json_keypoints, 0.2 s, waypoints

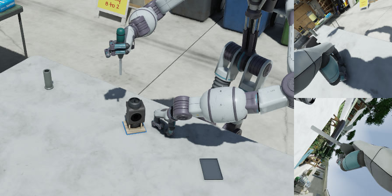R 745 -195 379, 97 -26 1, 26 96 5, 0, tips 48 76 128, 29 48 84, 8 47 83. L 580 50 -1, 0 0 -100, -2 100 0, 3, tips 24 -41 133, 27 -75 135, 8 -54 93. Base. Camera 1482 913 1112, -54 -59 -60, -76 64 5
{"right": {"points": [628.7, -164.3, 378.4, 742.0, -205.0, 379.0, 747.2, -185.7, 379.9], "thumb": [47.7, 75.6, 128.5], "index": [29.4, 48.1, 83.9], "middle": [7.6, 47.2, 83.1]}, "left": {"points": [580.5, 50.1, 118.8, 579.9, 61.8, -1.1, 580.4, 38.8, -1.2], "thumb": [24.3, -41.2, 133.4], "index": [26.8, -75.0, 134.8], "middle": [8.3, -54.2, 93.0]}, "base": [0.0, 0.0, 0.000]}

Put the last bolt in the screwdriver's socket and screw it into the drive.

{"right": {"points": [628.6, -164.4, 380.7, 742.1, -204.6, 379.6, 747.2, -185.3, 380.6], "thumb": [46.8, 79.3, 126.0], "index": [31.4, 55.2, 72.9], "middle": [6.7, 54.5, 72.4]}, "left": {"points": [579.5, 51.5, 117.8, 579.0, 63.1, -2.1, 579.6, 41.2, -2.2], "thumb": [24.3, -42.7, 132.9], "index": [26.4, -73.4, 135.2], "middle": [8.0, -54.4, 93.0]}, "base": [-0.4, 0.5, 0.000]}
